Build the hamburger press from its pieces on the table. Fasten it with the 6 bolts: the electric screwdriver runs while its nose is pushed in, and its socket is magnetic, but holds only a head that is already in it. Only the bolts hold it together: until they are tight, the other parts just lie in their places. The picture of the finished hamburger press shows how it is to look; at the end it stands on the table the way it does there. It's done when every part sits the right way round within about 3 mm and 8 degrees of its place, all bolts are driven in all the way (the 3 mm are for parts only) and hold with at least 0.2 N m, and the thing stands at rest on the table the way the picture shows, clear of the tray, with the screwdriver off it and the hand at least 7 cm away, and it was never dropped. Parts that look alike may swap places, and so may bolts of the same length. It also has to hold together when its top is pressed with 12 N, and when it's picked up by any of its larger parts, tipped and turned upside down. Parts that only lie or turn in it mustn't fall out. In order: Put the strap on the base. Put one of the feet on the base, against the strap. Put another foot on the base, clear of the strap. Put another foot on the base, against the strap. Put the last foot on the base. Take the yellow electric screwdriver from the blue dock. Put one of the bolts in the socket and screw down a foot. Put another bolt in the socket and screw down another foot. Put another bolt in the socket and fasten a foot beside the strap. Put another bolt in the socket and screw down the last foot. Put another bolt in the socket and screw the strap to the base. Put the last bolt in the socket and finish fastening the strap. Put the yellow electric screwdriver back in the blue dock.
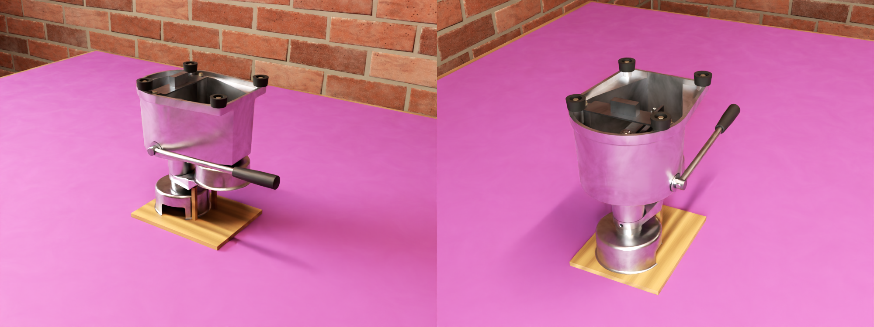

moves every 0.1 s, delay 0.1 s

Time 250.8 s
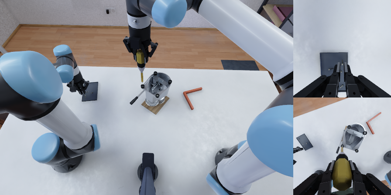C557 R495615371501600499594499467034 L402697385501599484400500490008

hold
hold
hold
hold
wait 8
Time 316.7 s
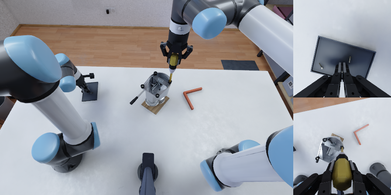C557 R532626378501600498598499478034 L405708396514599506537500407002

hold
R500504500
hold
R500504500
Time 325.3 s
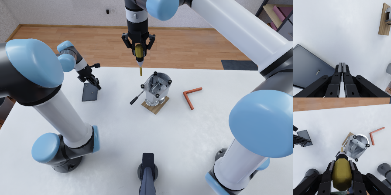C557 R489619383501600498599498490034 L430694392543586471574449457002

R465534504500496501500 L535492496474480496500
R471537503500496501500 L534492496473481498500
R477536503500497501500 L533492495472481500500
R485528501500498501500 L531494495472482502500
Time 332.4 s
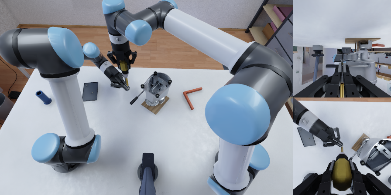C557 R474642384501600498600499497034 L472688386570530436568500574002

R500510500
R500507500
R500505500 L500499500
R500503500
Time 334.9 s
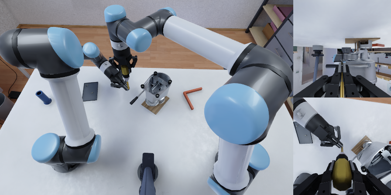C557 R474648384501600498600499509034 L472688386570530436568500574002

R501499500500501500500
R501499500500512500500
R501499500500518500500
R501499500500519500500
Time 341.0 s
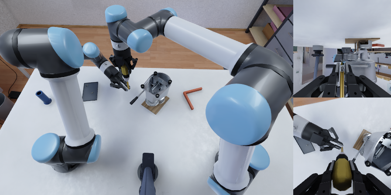C557 R474648384500600498598499480034 L472688386570530436568500574013

R505477502 L479500510500501506500
R511474503 L474501508501501512500
R520468506 L470501505502501520500
R527464507 L469502502503500527500
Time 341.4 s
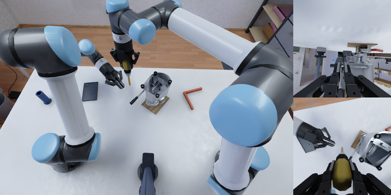C557 R480636385500600499598500480034 L460688390563543435567511573008

R531462508 L470503500505498531500
R532463509 L471504500506495532500
R536467510 L470505501508493531500
R540472510 L467506502509491530500
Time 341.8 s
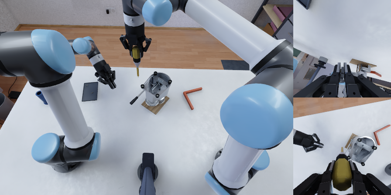C557 R492622388500600498598500480034 L449690391545568442555531578008

R542479510 L464506502510488528500
R540487509 L461507502511486527500
R532494507 L459508502512484526500
R521498505 L458509502513483525500
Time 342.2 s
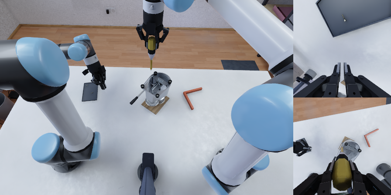C557 R510615392499600498598500480034 L431693392520590462521534592008

R511500503 L461509502514482523500
L466508501514482522500
L470507500515481521500
L472505500515482518500
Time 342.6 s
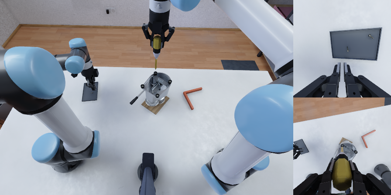C557 R513615393500600498598500480034 L417696393500598481490519598008

R500499500 L478503500512486514500
L486502500508490510500
L494502500505495505500
L498501500
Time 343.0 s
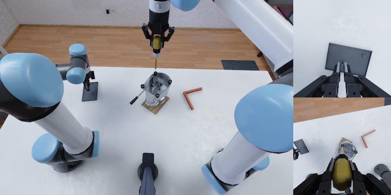C557 R513615393500600498598499480034 L409697393485599494470501595008

hold
hold
hold
hold
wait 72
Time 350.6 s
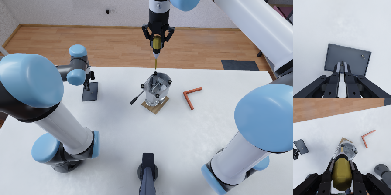C557 R513615393500600498598499480034 L409698393485599495470500595008

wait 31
R500503500 L502505501
R501510501 L505511502
R501512501 L504518501
R501510501 L500521499
R501507500 L498518498
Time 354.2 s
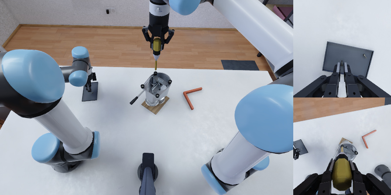C557 R513619393500600498598499480034 L410703393485599495469500595008

R500504500 L498512499
R500502500 L499506500
R500502500 L500503500
R500502500 L500501500
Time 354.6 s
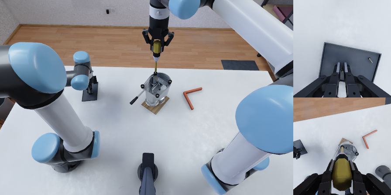C557 R513621393500600498598499480034 L409708393485599495470500595008

R500501499
R500501499
R500500500
hold
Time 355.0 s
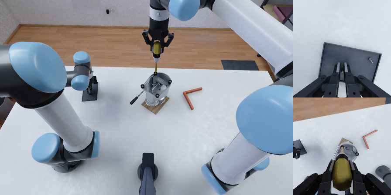C557 R513622393500600498598500480034 L409708393485599495470500595008

hold
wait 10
L500500500500500501495
R499500499
R499502498 L500500500500500500492
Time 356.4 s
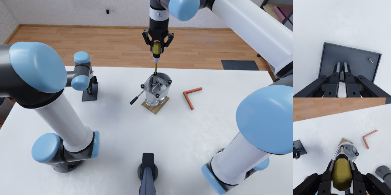C557 R513622393500600498598499480034 L409708393484599495470500595002

R499503499
R499503500
hold
hold
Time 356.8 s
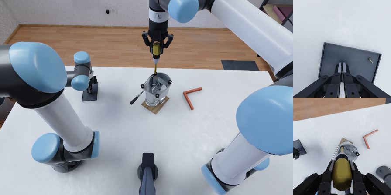C557 R513623393500600498598499480034 L409708393484599495470500595002

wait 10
R501500500
hold
hold
R501499501
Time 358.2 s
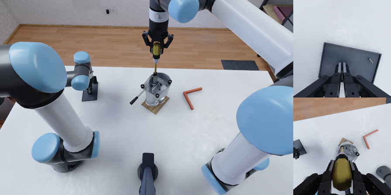C557 R513623393500600498598500480034 L409708393484599495470500595002

hold
R501500501
hold
hold
R500499501
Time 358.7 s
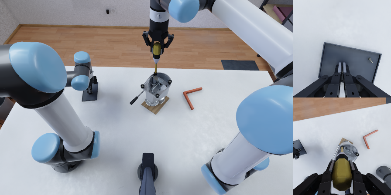C557 R514623393500600498598500480034 L409708393484599495470500595002

hold
R499500500
hold
hold
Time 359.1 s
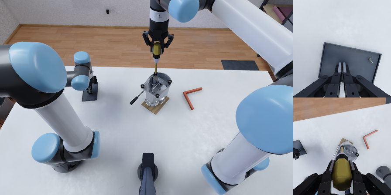C557 R513623394500600498598499480034 L409708393484599495470500595002

R499499499
R500499499
hold
R501500500
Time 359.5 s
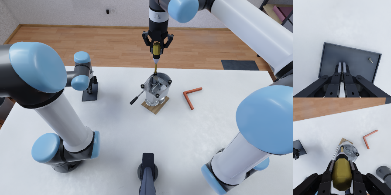C557 R513624393500600498598499480034 L409708393484599495470500595002

hold
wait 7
R500500500
R500502500
R500504500
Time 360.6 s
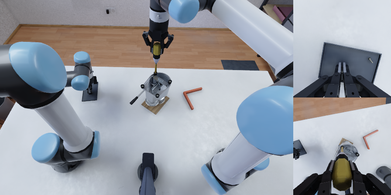C557 R513624393500600498598500480034 L409708393484599495470500595002

R500504500
R500503500
R500504500
hold
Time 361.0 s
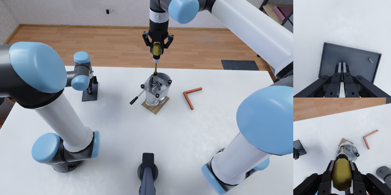C557 R513624393500600498598500480034 L409708393484599495470500595002

R500504500
R500505500
hold
hold
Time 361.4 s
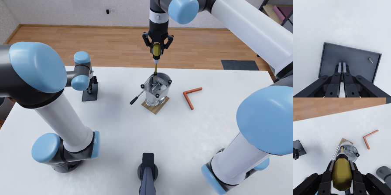C557 R513625393500600498598500480034 L409708393484599495470500595002

R500504500
hold
R500505500
hold
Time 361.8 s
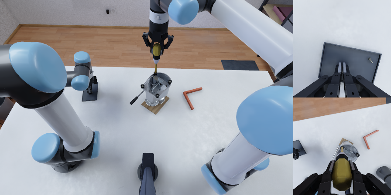C557 R513625393500600498598500480034 L409708393484599495470500595002

hold
R500505500
hold
hold
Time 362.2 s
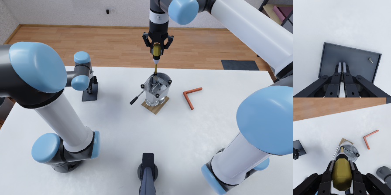C557 R513625393500600498598500480034 L409708393484599495470500595002

hold
hold
hold
R500505500
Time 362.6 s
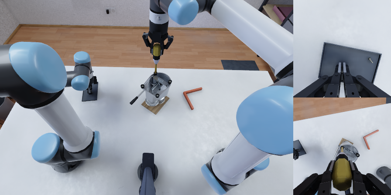C557 R513625393500600498598500480034 L409708393484599495470500595002

hold
hold
R500505500
hold
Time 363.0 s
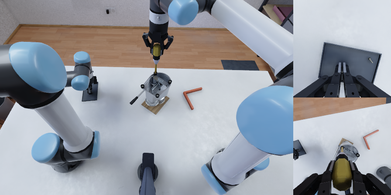C557 R513625393500600498598500480034 L409708393484599495470500595002

hold
R500505500
hold
hold
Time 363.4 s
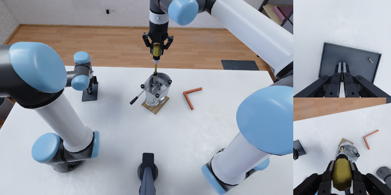C557 R513625393500600498598500480034 L409708393484599495470500595002

R500505500
hold
hold
R500505500
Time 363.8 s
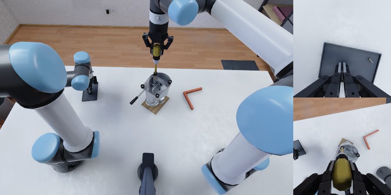C557 R513626393500600498598500480034 L409708393484599495470500595002

hold
R500505500
hold
R500505500
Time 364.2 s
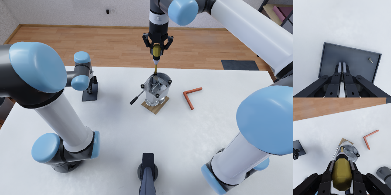C557 R513626393500600498598500480034 L409708393484599495470500595002

hold
R500505500
hold
R500505500
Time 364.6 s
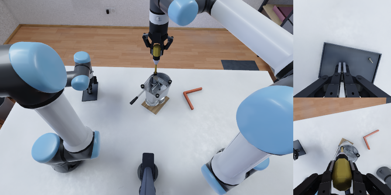C557 R513626393500600498598500480034 L409708393484599495470500595002

hold
hold
R500506500
hold
